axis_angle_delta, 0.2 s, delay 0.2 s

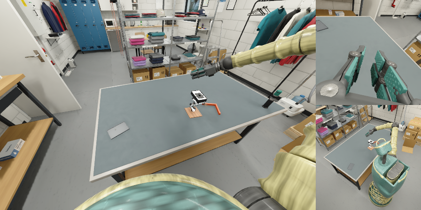R 832 -418 329, 43 75 -50, 87 -50 0, 24. Base. Head -10 42. Camera 133 -15 699, 73 -13 -67, -17 -99 0

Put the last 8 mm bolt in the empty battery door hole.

position: 0.1 0.8 0.3; rotation: -0.46 -0.31 0.83 1.7
base: 0.0 0.0 0.0
head: -0.1 0.0
